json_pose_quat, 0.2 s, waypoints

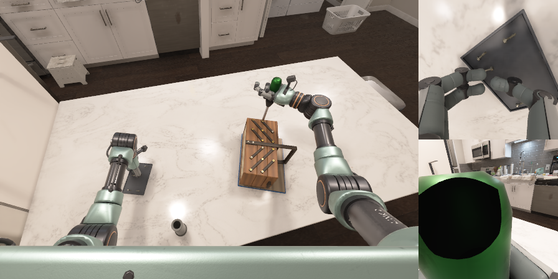R 706 -183 308, 56 83 -3, 83 -56 -2, 0, tips 0 7 136, 12 -31 60, -12 -31 61. L 470 347 19, -1 22 -98, -70 -70 -15, 6, tips 0 12 130, 12 -11 131, -12 -11 131. Base. Head 0 56. Camera 125 0 785, 56 0 -83, 0 -100 0
{"right": {"position": [0.706, -0.183, 0.308], "rotation": [0.332, -0.638, -0.328, -0.612], "gripper": 0.000, "thumb": [0.000, 0.007, 0.136], "index": [0.012, -0.031, 0.060], "middle": [-0.012, -0.031, 0.061]}, "left": {"position": [0.470, 0.347, 0.019], "rotation": [0.101, -0.920, 0.376, 0.045], "gripper": 0.006, "thumb": [0.000, 0.012, 0.130], "index": [0.012, -0.011, 0.131], "middle": [-0.012, -0.011, 0.131]}, "base": [0.000, 0.000, 0.000], "head": [0.001, 0.977]}

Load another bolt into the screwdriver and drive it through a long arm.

{"right": {"position": [0.706, -0.183, 0.305], "rotation": [0.332, -0.637, -0.328, -0.614], "thumb": [0.000, 0.016, 0.131], "index": [0.010, 0.011, 0.021], "middle": [-0.010, 0.011, 0.020]}, "left": {"position": [0.471, 0.347, 0.019], "index": [0.012, -0.012, 0.131], "middle": [-0.012, -0.012, 0.131]}, "head": [0.001, 0.979]}
